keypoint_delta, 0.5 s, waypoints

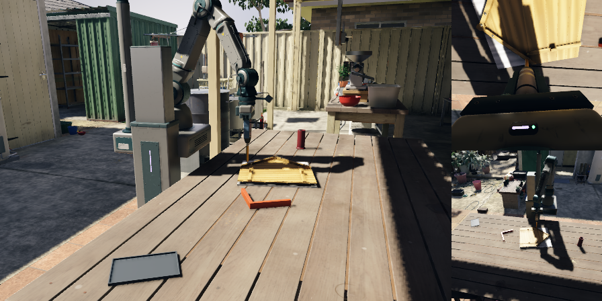R 85 297 1385, 1 100 -1, -20 0 -98, 32. Base. Camera 451, 0 25 97, 100 1 0

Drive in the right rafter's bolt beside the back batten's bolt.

R500505499499499492502499510 B500500500
